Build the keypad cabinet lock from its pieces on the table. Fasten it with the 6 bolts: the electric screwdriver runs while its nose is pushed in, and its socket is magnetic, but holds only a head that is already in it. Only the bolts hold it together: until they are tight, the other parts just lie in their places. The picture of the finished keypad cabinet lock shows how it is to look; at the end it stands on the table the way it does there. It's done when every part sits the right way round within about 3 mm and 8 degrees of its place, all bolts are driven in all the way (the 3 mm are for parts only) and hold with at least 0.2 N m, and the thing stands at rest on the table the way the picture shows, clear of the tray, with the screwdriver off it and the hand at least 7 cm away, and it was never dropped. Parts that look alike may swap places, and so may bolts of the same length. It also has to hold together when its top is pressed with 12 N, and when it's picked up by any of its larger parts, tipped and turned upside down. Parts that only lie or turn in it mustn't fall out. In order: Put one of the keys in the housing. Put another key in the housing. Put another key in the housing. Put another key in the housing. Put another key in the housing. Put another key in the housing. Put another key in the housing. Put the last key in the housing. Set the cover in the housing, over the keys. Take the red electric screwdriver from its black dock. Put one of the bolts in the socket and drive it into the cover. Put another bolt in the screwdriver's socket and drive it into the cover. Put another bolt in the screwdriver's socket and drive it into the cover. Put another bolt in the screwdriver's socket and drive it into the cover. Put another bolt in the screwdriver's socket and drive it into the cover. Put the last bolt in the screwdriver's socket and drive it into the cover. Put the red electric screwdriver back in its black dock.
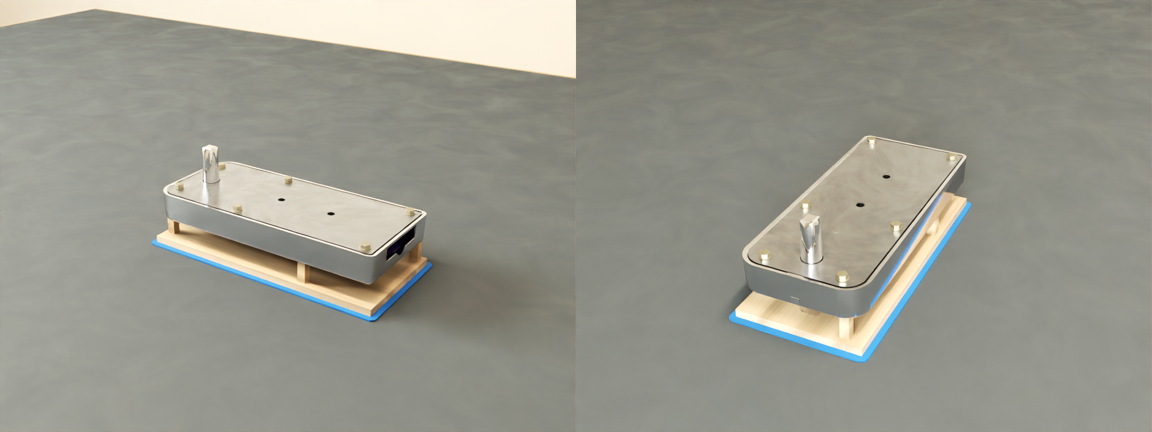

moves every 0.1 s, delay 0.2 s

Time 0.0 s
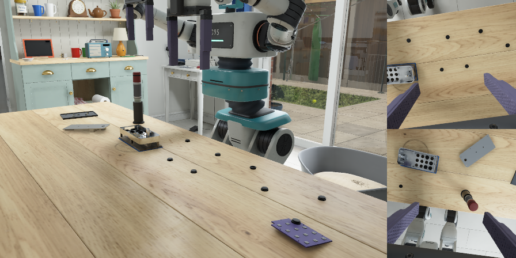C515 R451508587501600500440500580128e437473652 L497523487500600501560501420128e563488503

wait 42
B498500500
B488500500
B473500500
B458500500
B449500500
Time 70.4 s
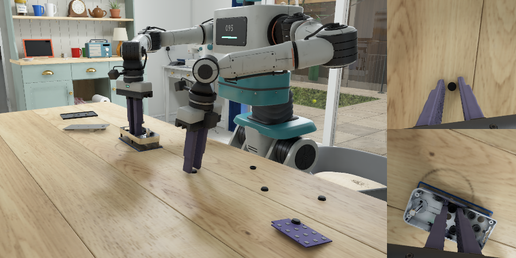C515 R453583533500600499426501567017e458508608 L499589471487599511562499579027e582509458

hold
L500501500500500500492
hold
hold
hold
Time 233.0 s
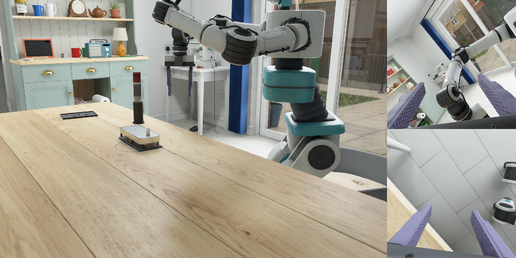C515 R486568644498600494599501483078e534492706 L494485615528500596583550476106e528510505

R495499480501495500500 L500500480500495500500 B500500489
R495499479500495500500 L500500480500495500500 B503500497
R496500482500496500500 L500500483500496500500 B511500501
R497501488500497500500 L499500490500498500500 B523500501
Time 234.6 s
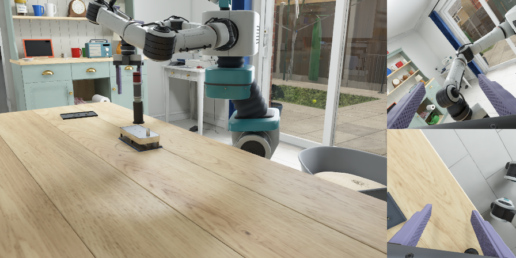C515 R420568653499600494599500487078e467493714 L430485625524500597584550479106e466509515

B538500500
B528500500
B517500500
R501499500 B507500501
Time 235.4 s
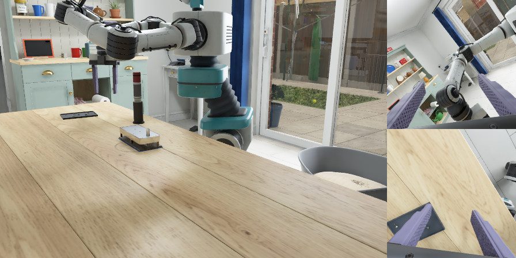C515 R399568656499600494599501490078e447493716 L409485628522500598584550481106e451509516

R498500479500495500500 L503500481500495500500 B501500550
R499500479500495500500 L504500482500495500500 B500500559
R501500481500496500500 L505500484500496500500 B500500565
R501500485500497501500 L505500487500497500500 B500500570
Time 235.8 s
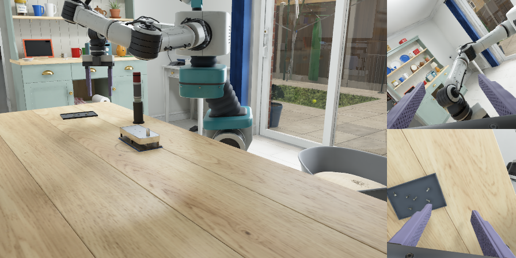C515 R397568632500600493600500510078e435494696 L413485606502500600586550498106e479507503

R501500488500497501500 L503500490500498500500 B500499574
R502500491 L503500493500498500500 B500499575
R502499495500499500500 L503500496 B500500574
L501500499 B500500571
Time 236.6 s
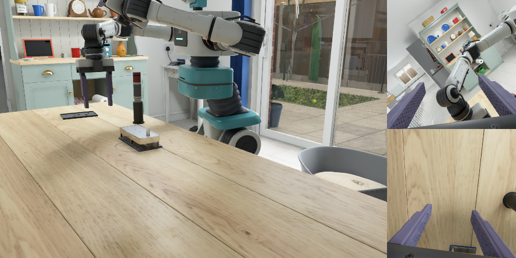C515 R413568574503600495584500555078e420494650 L439485559455500589577550539106e544505499

R491500515500504500500 L489500511500504500500 B500500529
R490500517500505500500 L487500513500505500500 B500500517
R488500519500505500500e491494518 L486500514500505500500e476502497
R489501518500504500500 L487500513500504500500
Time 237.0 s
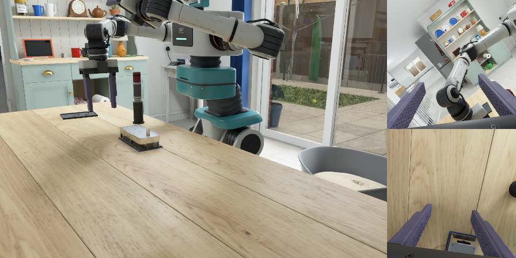C515 R417568568503600495581500559078e415494647 L444485554450500587575550543106e548508500

R492500513500503500500 L490500510500503500500
R496500507500502500500 L495500505500502500500
L499500502
R500500501
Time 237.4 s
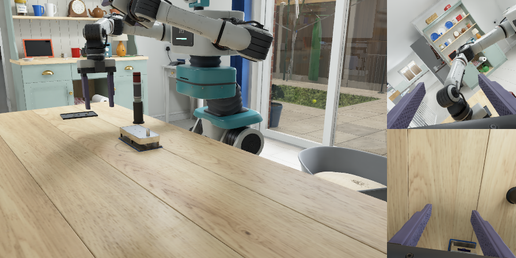C515 R413568574503600494584501555078e413492653 L439485559455500589577550539106e540508499

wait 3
R500500501 L499500500
R500500500 L500500500
hold
hold
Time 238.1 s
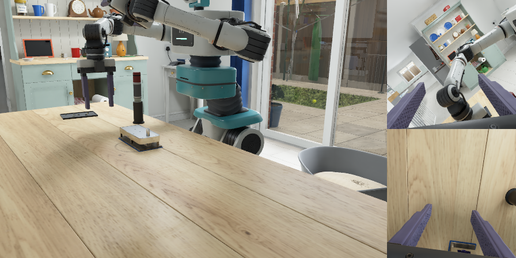C515 R413568575503600494584501554078e412492653 L439485559455500590577551538106e540508499

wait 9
R499500501500500500460 L500501501499500500460
R494500506501500500460 L500512504495500498460
R488499512502501501460 L499524507489501495460
R479498516502501502460 L498532508485501493500
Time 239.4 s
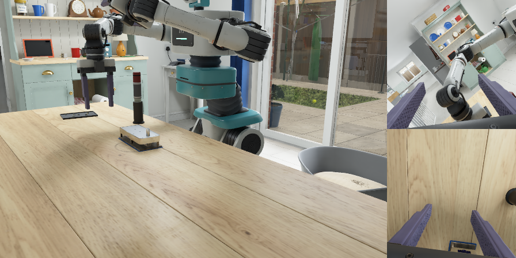C515 R413568575503600495584501555078e412492654 L439486559455502589577551538106e540508499

R473498518503501502462 L498535509484500493467
R469499520503501501500 L499537510484500493500
R468500522503501502500 L500536509483501492500
R469502525504501502500 L500536509483501492500
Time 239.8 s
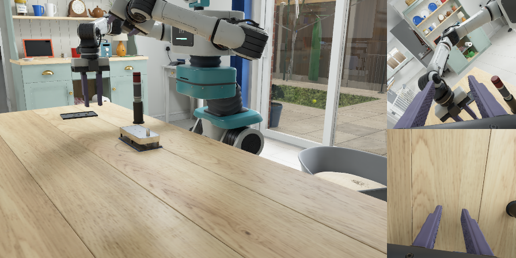C515 R403567582500600498585501553038e410492658 L438500563457525587583550526066e538506499

R471502527504501502500 L500535510483501493500
R473503530504501502500 L501535510483500493500e487490500
R473503532504501503500 L501535511483500492500
R474504532504501503500 L501534511483501493500
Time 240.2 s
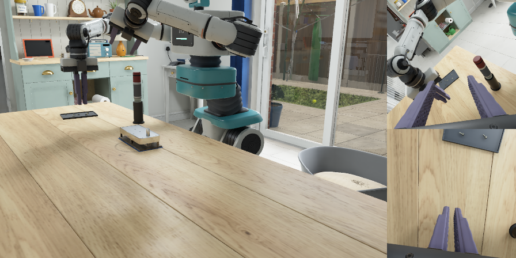C515 R389568594498600504585500552010e408492664 L438516568463551578589544512064e532503499

R476505531504501502500 L500534510483501493500
R476506532504501502500 L501533510484500493500
R475506533503501502500 L501531511484500493500
R477507533503501502500e498499516 L501531513483501492500
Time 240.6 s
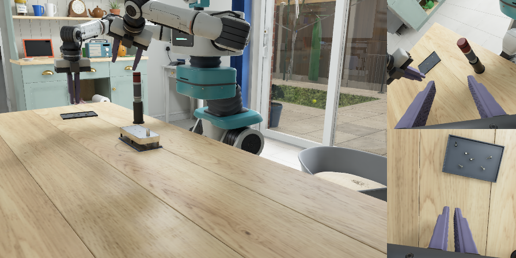C515 R378570608494599509586500551010e407492672 L439532572471573562593535501064e522501500

R477508533504501502500 L501530514483501492500
R478508532504501502500 L503529514483501493500e465487514
R480510533504501502500 L504528514483501493500
R481512532504501502500 L503527516484500493500
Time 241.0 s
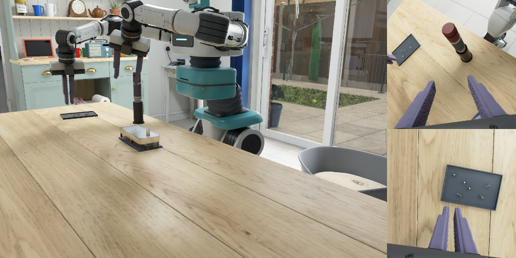C515 R367573622492599515587500549010e406493679 L439545578482589541597523493064e507496505

R481513530504501502500 L503526517484500493500
R485515525503501502500 L504524519483501493500
R489516518502501502500 L505521520484501493500
R494515511 L504516518488500495500
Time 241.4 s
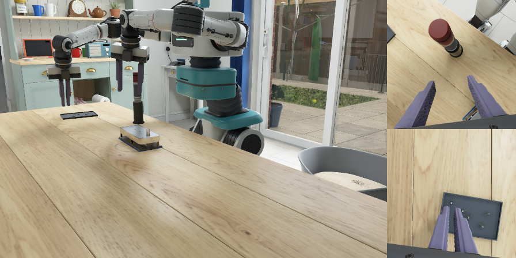C515 R358579636489597520588500548010e405496684 L441558585493598517599509488064e489492517

R498513504501500501500 L503511515492500497500
R499507500501500501500 L502506509496501498500
hold
R500500500 L500500500500500500500
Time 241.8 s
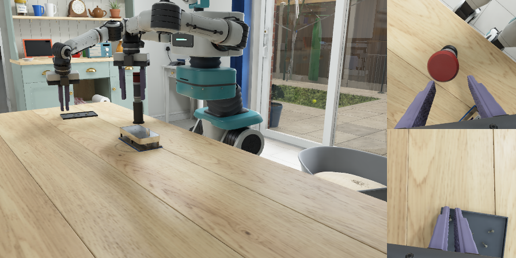C515 R356585640488597522588500548010e405499684 L442564593501600500599499486064e478490528

R501500500
hold
hold
hold
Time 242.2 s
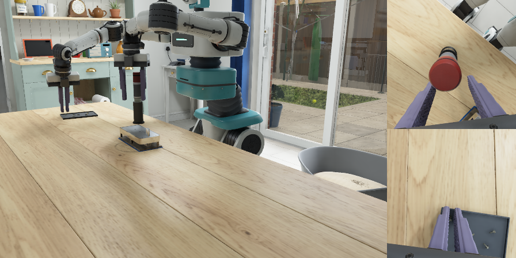C515 R356585640487597522588500547010e405499684 L442564593501600500599499486064e478490528

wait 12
R501495500498499499500 L501500505
R502486500496497497500 L502500512
R505477502493496496500 L503500519
R511472504491494494500 L503500522500500501500
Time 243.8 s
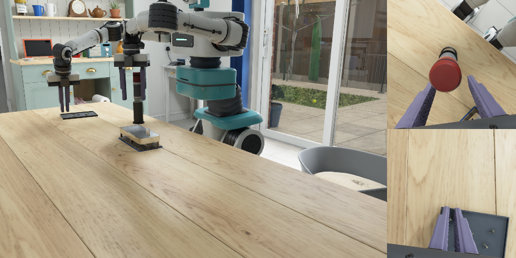C515 R356584640488597520587500549010e405497687 L443564595501600500599499486064e476490529

R516476507491493494500 L503500520
R520485509491494494500 L503500515
R518496509493496495500 L501500509
R511504506495497496500
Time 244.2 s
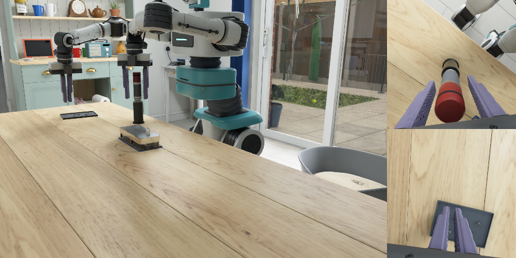C515 R362573642495600507583501556010e408494701 L444564603500600499599500486064e472490535

R505507502497498497500
hold
R500501501
hold
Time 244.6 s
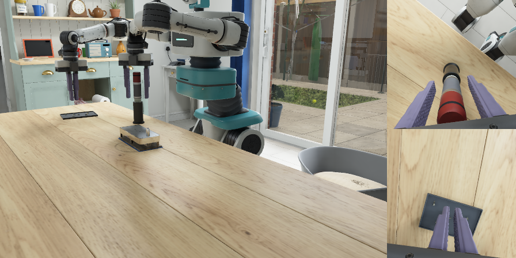C515 R366574644500600500580501560010e409495706 L444564605500600500599500486064e472490536

L500500500500500500460
R500500500 L500500500500500500460
L500500500500500500460
hold
L500500500500500500460
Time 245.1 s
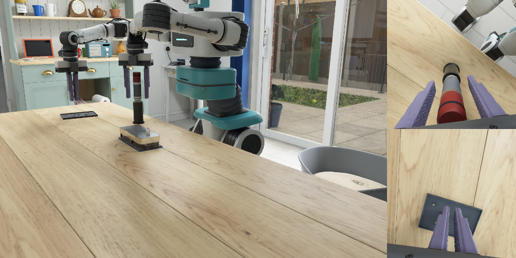C515 R366574644500600500580500560010e409495706 L444564605500600500599500486047e472490536

L500500500500500500468
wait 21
R501498500500504500500e500495499
R502495499501512500500
R504494497502517500500
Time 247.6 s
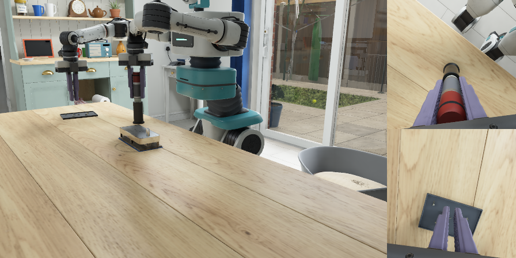C515 R366574645500600500581500559010e409494706 L444564605500600500599500486032e472490536

R506497495503518500500
R506501494503518500500
R506503494502518500500
R506505495502518500500
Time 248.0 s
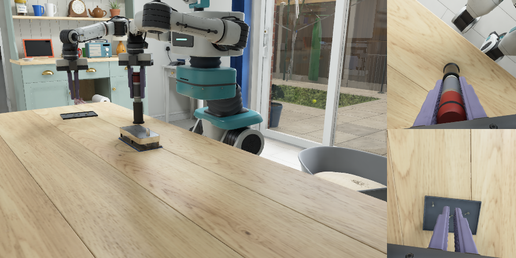C515 R368572643500600503593499537010e408493703 L444564605500600500599500486032e472490536

R506507495502518500500
R505508496502518500500
R505508497502519500500
R504508497502518500500
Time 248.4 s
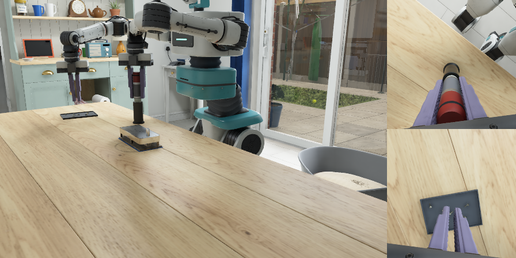C515 R371575641501600506600498509010e407493700 L444564605500600500599500486032e472490536

R503508498502518500500
R503509498502518500500
R503510498502518500500
R502510499503518500500
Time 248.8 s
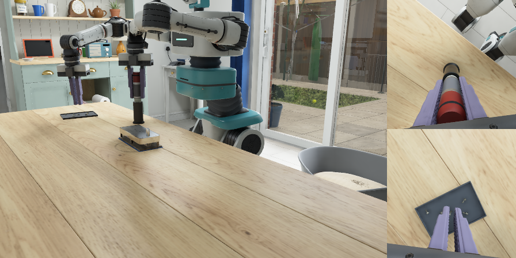C515 R372578640504600509598498481010e407495697 L444564605500600500599500486032e472490536

R501509500503518500500
R501510500502516500500
R501511500501512500500
R501508500501508500500e499500497
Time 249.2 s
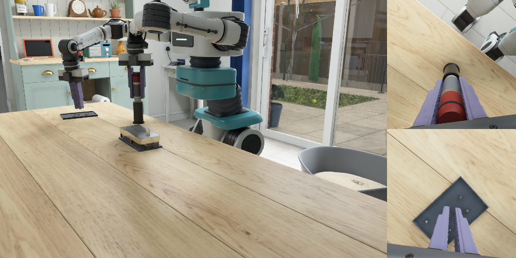C515 R373583639507599512589499454010e406497693 L444564605500600500599500486032e472490536

R500504500
hold
R500501500
hold
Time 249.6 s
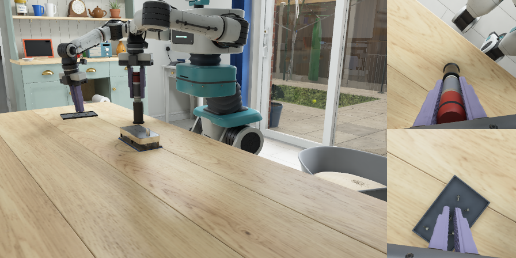C515 R374586639508599512584500446010e406497692 L444564605500600500599500486032e472489536

hold
hold
hold
hold
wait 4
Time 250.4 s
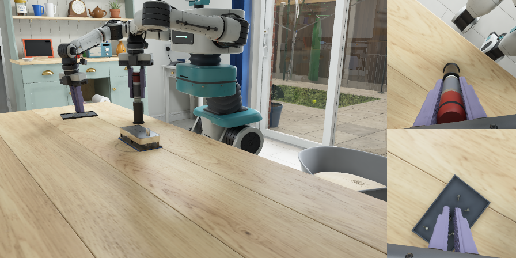C515 R374586639508599512584500446010e406497692 L444564605500600500599500486032e472489536

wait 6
R499500500500501500500
R497499500503505498500
R496497500507508495500
R494498500508510493500
R493500501508511493500
R493500501508511494500
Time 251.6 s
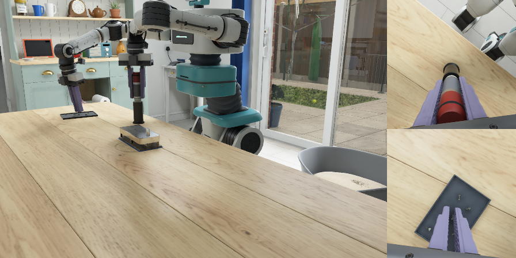C515 R372585639515597518579499439010e405499684 L444564605500600500599500486032e472489536

R495500500508509494500
R497500499505505497500
hold
hold
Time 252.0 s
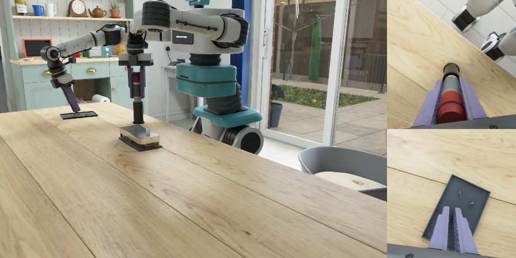C515 R370585639528593525569499428010e407504669 L444564605500600500599500486032e472489536

hold
hold
hold
hold
hold
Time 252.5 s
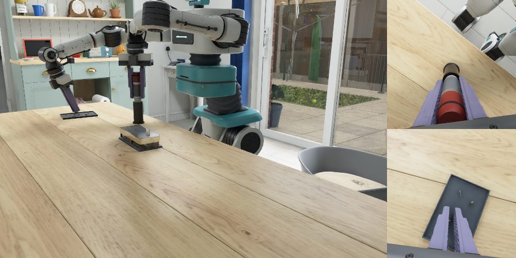C515 R369585639527593526569500427010e407504669 L444564605500600500599500486032e472489536

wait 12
R500503500
R500506500
R500508501
R500507501
R500504500
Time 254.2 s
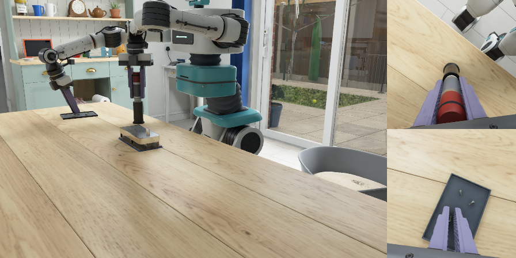C515 R369587639527593526569500427010e407506669 L444564605500600500599500486032e472489536

hold
R500502499500500500490
hold
hold
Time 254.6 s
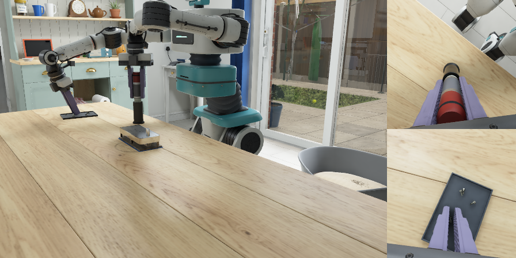C515 R369588639527593526569500427010e407506669 L444564605500600500599500486032e472489536

hold
hold
hold
hold
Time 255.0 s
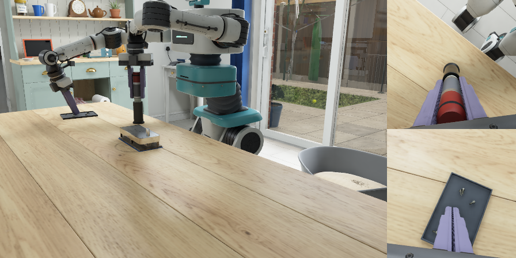C515 R370588639527593526569500427002e407506668 L444564605500600500599500486032e472489536

hold
hold
hold
hold
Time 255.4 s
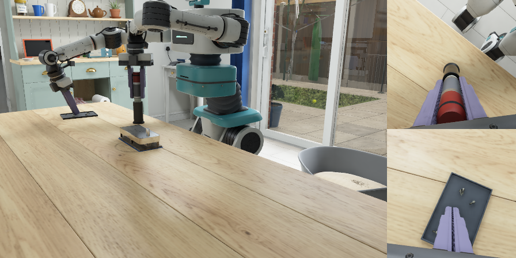C515 R370588639527593526569500427002e407506668 L444564605500600500599500486032e472489536

hold
hold
hold
hold
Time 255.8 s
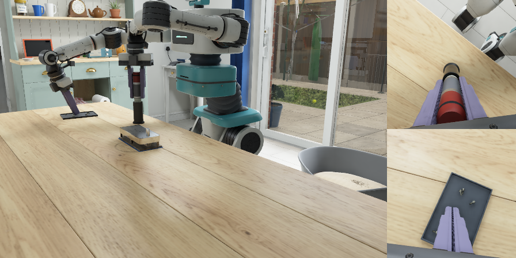C515 R370588639527593526569500427002e407506668 L444564605500600500599500486032e472489536

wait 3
R499500500499500500500 L500499500
R500491498496497501500 L500493500
R503480495492494501500 L500485500
R508474490489492502500 L500477500
R513475484487490502500 L500471500
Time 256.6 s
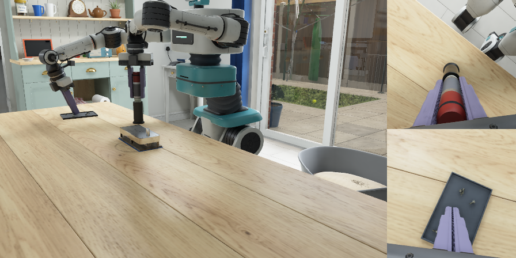C515 R370585638525594523571498430002e406502674 L444562605500600500599500486032e472487536

R517478479486489502500 L500467500
R520482476486490501500 L500465500
R521486475486490501500 L499465500
R522489474486490502500 L499466498
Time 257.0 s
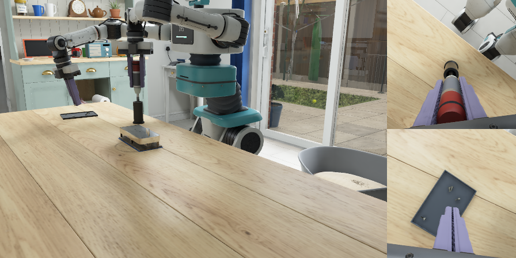C515 R376575631519598508581488443002e405495688 L444549605500600500599500486032e474481536

R523491473486490502500 L497469491
R523493473486490502500 L496473483
R524494473486489502500e502500511 L494478476
R524495472486489502500 L493483471e514496484
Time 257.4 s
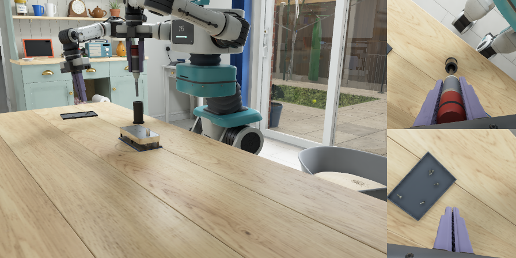C515 R386570619516598489590481460002e406495695 L443535602500600500599500486032e477475534

R523495472486490502500 L492488468
R524496472486490502500 L492492468
R524498473486489502500 L491496467
R523498473486489502500 L491497466
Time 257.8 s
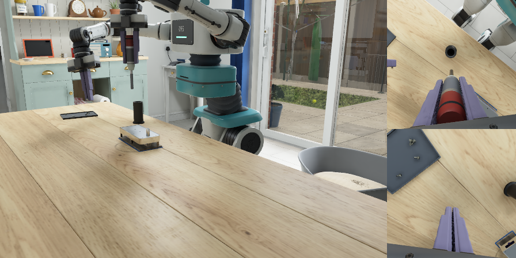C515 R397568607516595472595478479002e407495698 L440528589500600500599500486032e483475527

R524498472486490502500 L492500466
R524498472487490502500 L492503467
R524498472486490502500 L492506469
R524499472486489502500 L493509473
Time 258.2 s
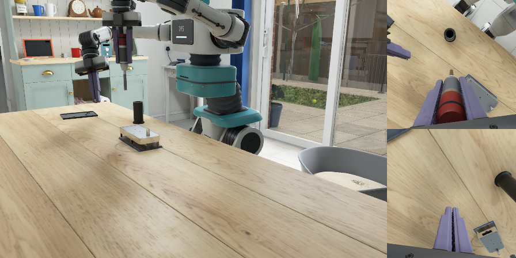C515 R407567595518587455598479500002e406500699 L437528574500600500599500486032e488477521

R524500473486489502500 L494510479
R524500473486490502500 L496511484
R523500473486490503500 L497510490
R523500472486490503500 L499508496
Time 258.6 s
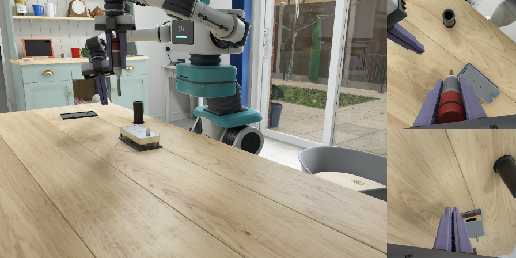C515 R418567583524577441597484520002e406507696 L434532563500600500599500486032e491481517

R522501472486490502500 L500505499
R521502474487490502500
R517502478489492502500
R511502484492494501500
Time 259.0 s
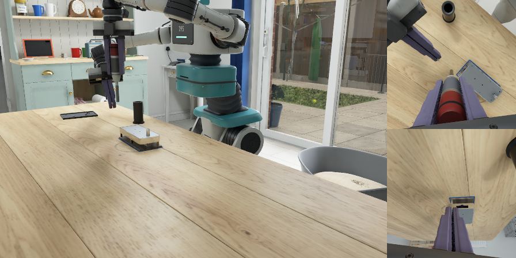C515 R428567570532565431593494537002e407516691 L433536561500600500599500486032e492483516

R505500491
R502500497499499500500
hold
hold
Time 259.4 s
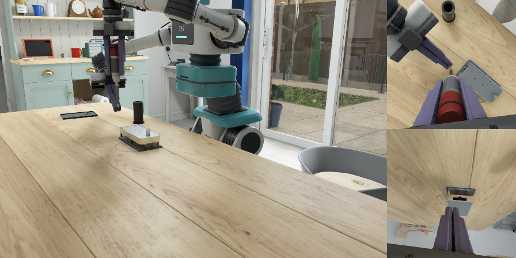C515 R432567564536558427590499544002e408520688 L433536561500600500599500486032e492483516

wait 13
L500500502
L499501504
L499502505
L500503504
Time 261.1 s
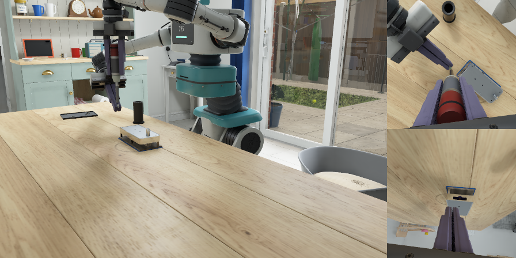C515 R432567564537558427590499544002e408521688 L433536562500600500599500486032e491483516

R500499501 L500503503
L500503502
R500500500 L500502500
L500502499
